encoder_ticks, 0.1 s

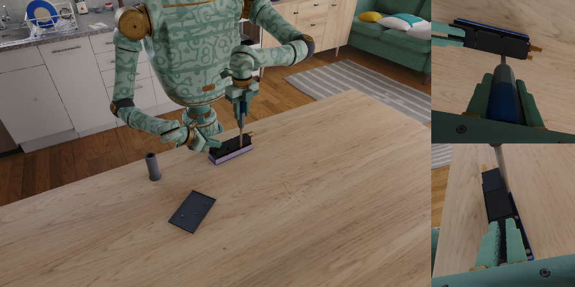R joints 9 23 -20 104 99 -89 137, 369 -78 839, 1 82 -58, 100 -1 0, 9. L joints 73 17 -80 107 113 -123 -47, 387 20 949, -1 0 -100, -7 100 0, 29. Torso joints 357. Base. Camera 1135 -427 1517, -71 32 -63, 45 89 -5
2145,2312,1818,3233,3177,1036,3610,9,2881,2238,1139,3262,3328,651,1517,29,357,0,0,2048

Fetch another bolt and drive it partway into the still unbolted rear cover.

2145,2312,1818,3233,3177,1036,3610,10,2881,2239,1139,3261,3328,651,1515,0,357,0,0,2048
